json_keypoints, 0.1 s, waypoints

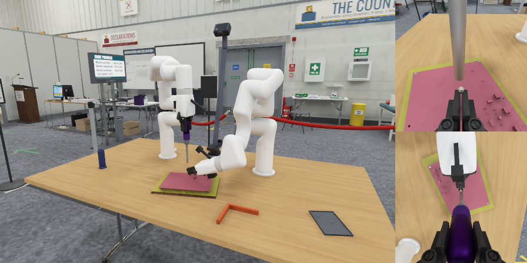R 400 17 315, -1 2 -100, 100 -8 -1, 31. L 397 43 88, 0 -93 -37, -100 0 0, 2. Camera 1371 569 547, -87 -44 -23, -45 89 -1
{"right": {"points": [401.3, 14.1, 435.0, 374.5, 18.5, 315.3, 425.8, 14.6, 314.7]}, "left": {"points": [396.7, 154.4, 131.6, 386.1, 42.7, 87.7, 408.0, 42.8, 87.6]}}

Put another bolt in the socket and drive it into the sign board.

{"right": {"points": [400.0, 14.2, 416.0, 388.8, 17.4, 296.2, 408.8, 15.8, 295.9]}, "left": {"points": [397.0, 153.8, 130.7, 387.4, 42.1, 86.8, 407.4, 42.2, 86.7]}}
